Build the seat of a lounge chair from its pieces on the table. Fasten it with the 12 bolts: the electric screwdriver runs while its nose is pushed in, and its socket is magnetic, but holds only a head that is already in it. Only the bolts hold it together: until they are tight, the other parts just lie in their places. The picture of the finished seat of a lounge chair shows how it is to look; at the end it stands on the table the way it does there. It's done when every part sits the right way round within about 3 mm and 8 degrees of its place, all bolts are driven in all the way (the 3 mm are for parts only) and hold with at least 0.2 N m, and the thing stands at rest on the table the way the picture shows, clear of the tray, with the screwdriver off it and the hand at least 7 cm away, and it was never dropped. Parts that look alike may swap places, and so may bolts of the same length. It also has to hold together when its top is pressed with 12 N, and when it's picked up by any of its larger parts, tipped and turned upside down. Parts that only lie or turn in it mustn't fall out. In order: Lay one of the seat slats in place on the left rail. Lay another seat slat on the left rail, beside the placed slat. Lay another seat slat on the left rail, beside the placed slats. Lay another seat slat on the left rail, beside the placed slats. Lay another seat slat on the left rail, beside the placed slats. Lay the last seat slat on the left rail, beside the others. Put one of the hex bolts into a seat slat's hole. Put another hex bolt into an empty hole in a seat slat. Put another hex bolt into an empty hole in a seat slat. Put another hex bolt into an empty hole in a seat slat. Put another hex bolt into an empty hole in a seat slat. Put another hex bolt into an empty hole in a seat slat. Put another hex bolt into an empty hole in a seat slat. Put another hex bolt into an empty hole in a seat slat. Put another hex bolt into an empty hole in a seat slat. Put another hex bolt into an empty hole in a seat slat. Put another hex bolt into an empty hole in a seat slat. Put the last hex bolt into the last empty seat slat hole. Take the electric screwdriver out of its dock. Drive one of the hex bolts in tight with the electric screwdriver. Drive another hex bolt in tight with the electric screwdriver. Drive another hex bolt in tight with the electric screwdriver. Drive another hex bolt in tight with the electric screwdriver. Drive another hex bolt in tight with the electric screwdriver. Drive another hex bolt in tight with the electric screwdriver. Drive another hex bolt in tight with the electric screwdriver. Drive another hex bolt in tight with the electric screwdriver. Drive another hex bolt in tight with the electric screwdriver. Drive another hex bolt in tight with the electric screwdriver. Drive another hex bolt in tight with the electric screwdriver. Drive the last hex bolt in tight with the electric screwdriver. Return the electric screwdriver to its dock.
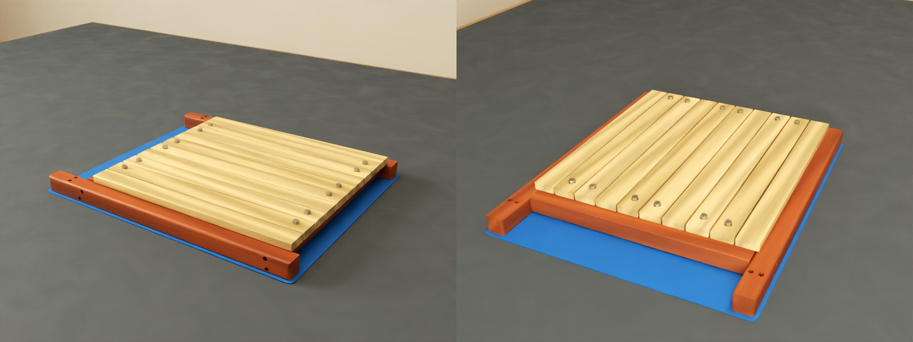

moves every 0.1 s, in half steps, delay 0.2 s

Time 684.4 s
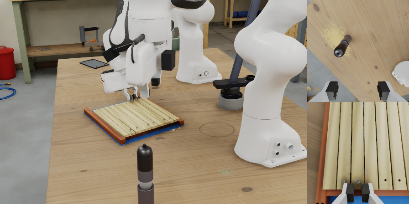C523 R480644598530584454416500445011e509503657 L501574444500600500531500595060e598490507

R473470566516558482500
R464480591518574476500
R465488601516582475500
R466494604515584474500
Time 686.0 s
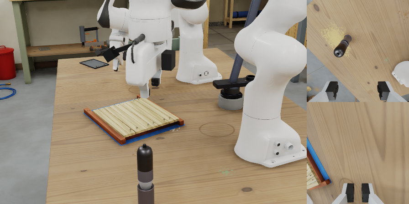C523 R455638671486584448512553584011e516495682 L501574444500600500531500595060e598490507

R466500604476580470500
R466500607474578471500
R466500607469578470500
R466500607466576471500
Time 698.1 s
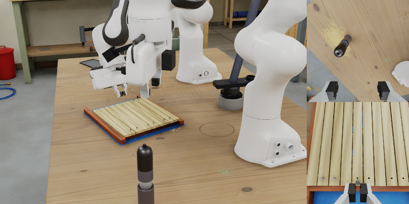C523 R470638591530583453416500445006e506504660 L501574444500600500531500595060e598490507

R500500500502500501500
hold
hold
hold
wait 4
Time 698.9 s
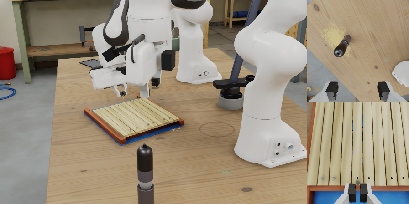C523 R470638591530584454416500445006e507503660 L501574444500600500531500595060e598490507

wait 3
R500502500
R499506502
R501512503
R499518502
R500520500
R500518500
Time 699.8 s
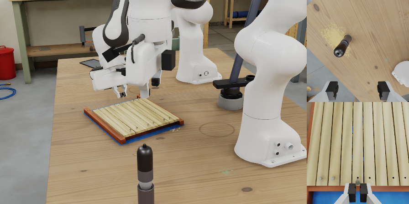C523 R470640592530584454416500446006e506504659 L501574444500600500531500595060e598490507

R500512500
R500506500
R500504500
R500504500
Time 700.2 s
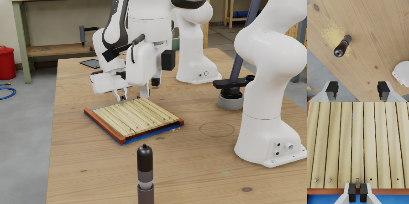C523 R470643592530584454416500445006e503506658 L501574444500600500531500595060e598490507

R500506500
R500506500
hold
hold
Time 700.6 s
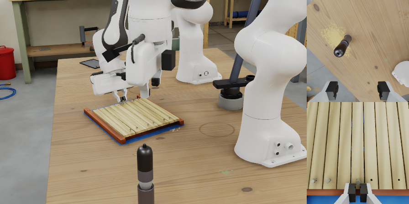C523 R470644592530584454416500445006e502507658 L501574444500600500531500595060e598490507

R500500500
hold
hold
R500500500500500500514e482504520
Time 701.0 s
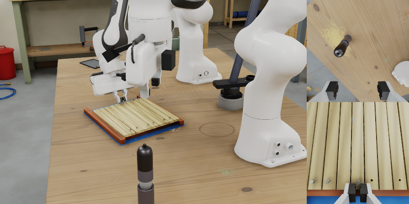C523 R470645592530584454416500445006e502507658 L501574444500600500531500595060e598490507

R500500500500500500505
hold
L500500500
hold
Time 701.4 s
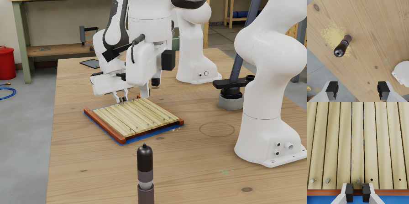C523 R470645592530584454416500446011e500508660 L501574444500600500531500595060e598490507

hold
hold
hold
hold
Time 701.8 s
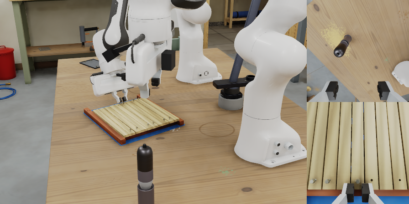C523 R470645592530584454416500445011e500508660 L501574444500600500531500595060e598490507

hold
hold
hold
hold
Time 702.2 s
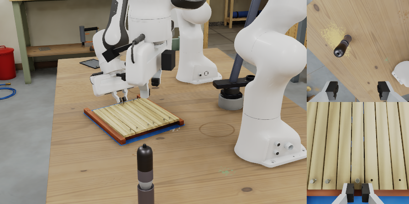C523 R470645592530584454416500446011e500508660 L501574444500600500531500595060e598490507

hold
hold
hold
hold
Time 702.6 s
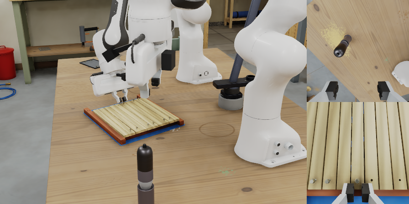C523 R470645592530584454416500446011e500508660 L501574444500600500531500595060e598490507

hold
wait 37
R500496500
R500488500
R498478506503502499500
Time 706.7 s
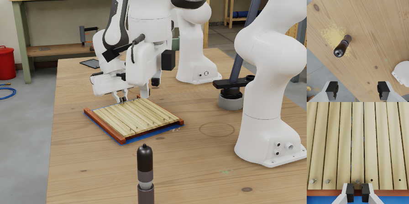C523 R470645592530584454416500446011e500508660 L501574444500600500531500595060e598490507

R494468517507506500500
R485466541516512498500
R479474572524518496500
R471484596528520497500
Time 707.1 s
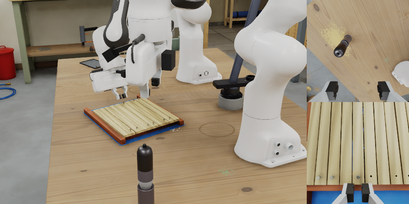C523 R470641593529585455415501447011e504505662 L501574444500600500531500595060e598490507

R468492604531522496500
R468498604533522497500
R466502604533522497500
R463502605531522496500
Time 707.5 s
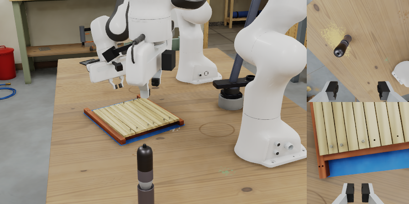C523 R464637611526591468409512461011e511499666 L501574444500600500531500595060e598490507

R463504607532524495500
R463502607534524496500
R463504607533522497500
R463504607533522497500
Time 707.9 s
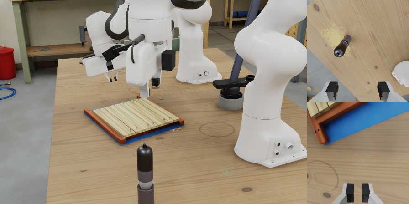C523 R457637633525596485404522481011e512498670 L501574444500600500531500595060e598490507

R466506607533522497500
R464504606533522497500
R464504606534522496500
R464502606534524496500
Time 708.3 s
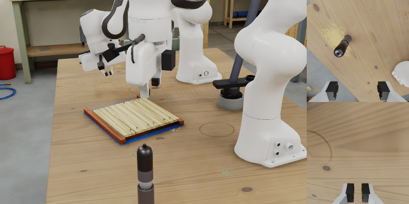C523 R449638655526597503403526503011e510498673 L501574444500600500531500595060e598490507

R470502605533524497500
R472500606533522497500
R471500603534522496500
R467500602534522496500e462528489
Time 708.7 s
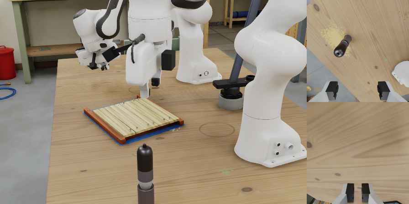C523 R442638677530593520407525525011e505501674 L501574444500600500531500595060e598490507

R465502601534522496500
R464504603533522497500
R464506606531522496500
R464510606532522495500
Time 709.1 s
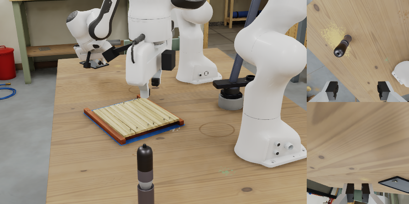C523 R436638698538586535413519546011e498506673 L501574444500600500531501595060e598490507

R466516604534522496500
R470528593531520496500
R474540581528518497500
R481544555523514498500
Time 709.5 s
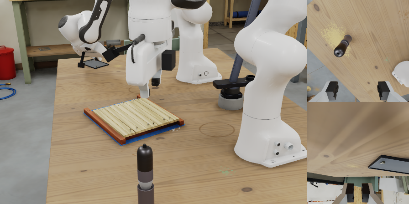C523 R429639720547575546423509563011e487516673 L501574444500600500531501595060e598490507

R491538525514508497500
R497524505506502499500
hold
hold
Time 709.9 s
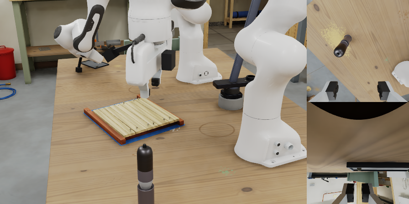C523 R425647732554567551431500572011e477528673 L501574444500600500531501595060e598490507

hold
hold
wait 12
R499502502497500498500
R501504503491502492500
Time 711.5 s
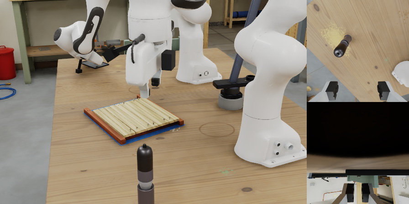C523 R425648732554567552430500572011e477529673 L501574444500600500531500595060e598490507

R501506506488504490500
R501508503488504490500
R501508503493502493500
R500508500
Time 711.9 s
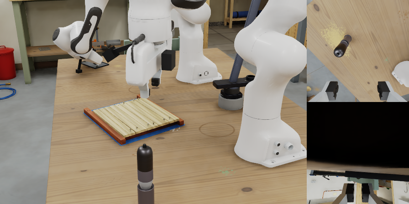C523 R425649732558567547432508573011e476531675 L501574444500600500531500595060e598490507

hold
R498500503
R496498502
R495498504
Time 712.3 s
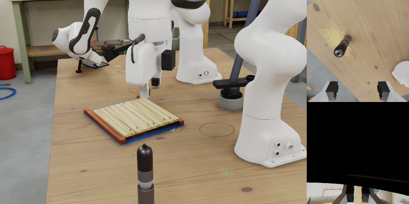C523 R425650732560566545432511573011e475533676 L501574444500600500531500595060e598490507

R494500506
R494500506
R495500504
hold
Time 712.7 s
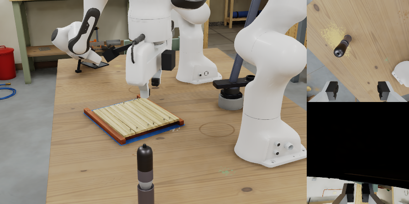C523 R424650734560566545432511573011e474533677 L501574444500600500531500595060e598490507

R499500502
hold
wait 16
R500500500505498503500
R502502501513492513500
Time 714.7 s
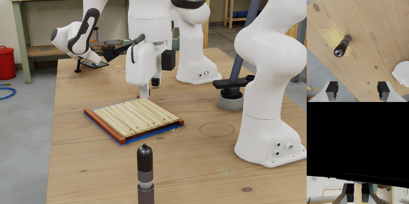C523 R423650734560566545432511573011e474534677 L501574444500600500531500595060e598490507

R501502498515490514500
R504504498509494508500
R502502497
R504502498
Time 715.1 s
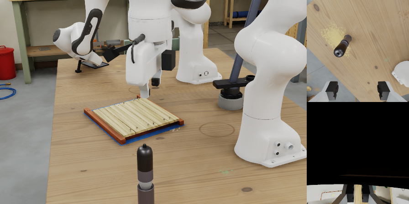C523 R423650734553567552429502570011e475532674 L501574444500600500531500595060e598490507

hold
R501502498
hold
hold
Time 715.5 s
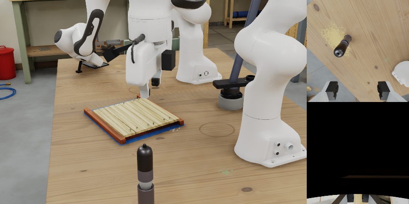C523 R424651733552567553428500570011e476531673 L501574444500600500531500595060e598490507

hold
R500498500500500500489
hold
hold
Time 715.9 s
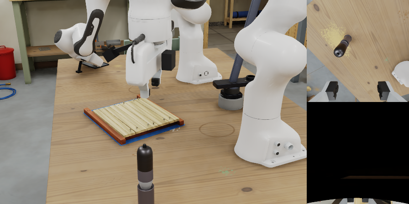C523 R424651733552567553428500570011e476531673 L501574444500600500531500595060e598490507

hold
hold
hold
hold
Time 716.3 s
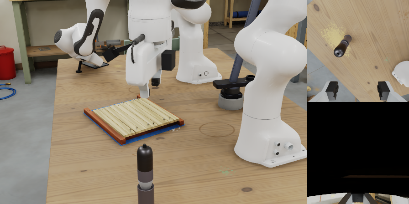C523 R424651733552567553428500570000e476531673 L501574444500600500531500595060e598490507

hold
hold
R500500500500500500514
R500500500500500500512
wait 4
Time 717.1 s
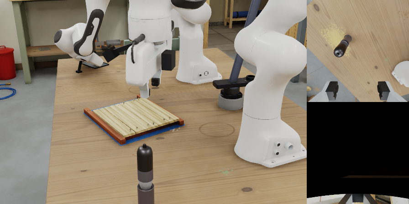C523 R424651733552567553428500570000e476531673 L501574444500600500531500595060e598490507

hold
R500496500
R500492500
R500482500
R500474500
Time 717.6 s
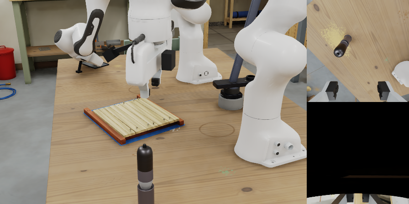C523 R424650733552567553428500570012e476531673 L501574444500600500531500595060e598490507

R499472502
R500480500
R502490501
hold
